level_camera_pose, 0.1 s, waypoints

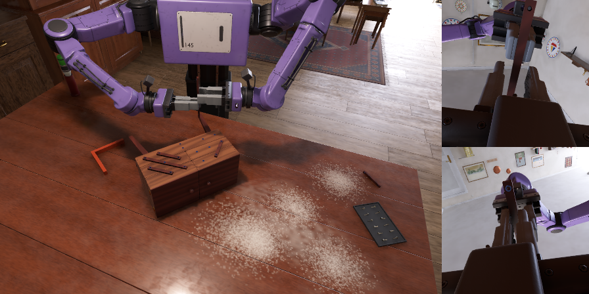R -67 506 729, 100 0 -2, 2 0 100, 9. L -46 473 729, -100 0 3, -3 0 -100, 30. Base. Camera 785, 2 69 73, 100 -3 0
R483626432600500498502500600009 L489618432400500503497500400030 B500500500

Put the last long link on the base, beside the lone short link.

R483626432600500498502501600000 L500618432 B501500500
